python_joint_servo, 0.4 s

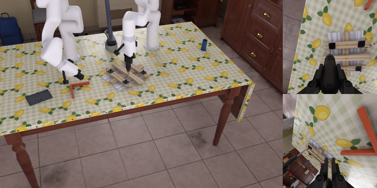R joints -13 8 -3 131 45 63 -10, 475 -316 881, 0 65 -76, -57 -63 -53, 8. L joints 31 17 6 98 -1 64 -32, 511 -2 976, 1 -2 -100, -93 -36 0, 31. Camera 1942 -414 1961, -72 25 -65, 31 95 3
right.servo_j([-0.233, 0.142, -0.054, 2.281, 0.778, 1.108, -0.181])
right.gripper.move(0.008)
left.servo_j([0.547, 0.298, 0.097, 1.702, -0.019, 1.122, -0.553])
left.gripper.move(0.031)

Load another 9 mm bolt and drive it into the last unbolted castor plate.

right.servo_j([-0.269, 0.165, -0.070, 2.249, 0.705, 1.097, -0.489])
right.gripper.move(0.009)
left.servo_j([0.545, 0.299, 0.097, 1.713, -0.018, 1.110, -0.555])
left.gripper.move(0.000)
